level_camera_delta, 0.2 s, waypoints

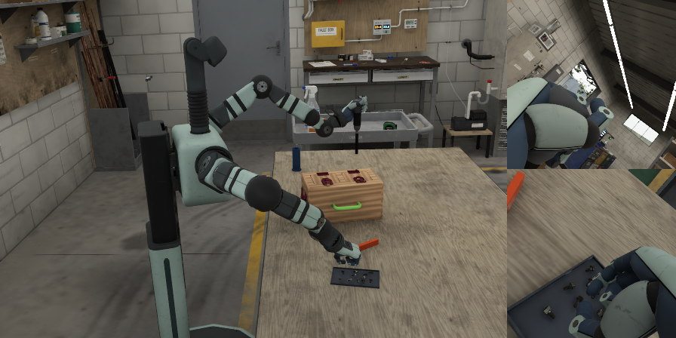R 254 846 1397, -2 95 30, 100 0 5, 2, tips 14 29 90, 15 51 91, 5 36 62, -8 34 56. L 427 453 1919, 87 -30 -38, -31 27 -91, 0, tips 32 -53 86, 16 -31 67, 4 -27 63, -7 -24 58. Base. Camera 892, -2 34 94, 100 5 0

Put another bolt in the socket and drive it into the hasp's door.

R490518505499510500499t500500500i500500500m500500500r500500500 L500500500500500501500t496490494i499495476m501490477r501487483 B500500500
